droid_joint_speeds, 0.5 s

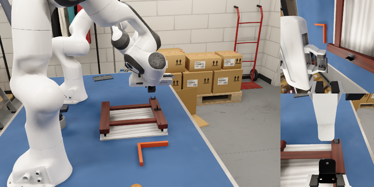R joints 36 8 -4 136 87 42 -129, 480 -18 196, 0 77 -64, 100 -1 -2, 25. L joints -61 54 84 146 -20 12 30, 481 49 231, 0 -78 -63, 0 63 -78, 12. Camera 319 -1138 618, 9 92 -38, 99 -11 -3

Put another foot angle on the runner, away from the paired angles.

[0.00, 0.00, 0.01, 0.00, 0.03, 0.00, -0.04, 0.74, 0.01, 0.00, -0.01, 0.00, 0.00, -0.01, 0.00, 0.85]
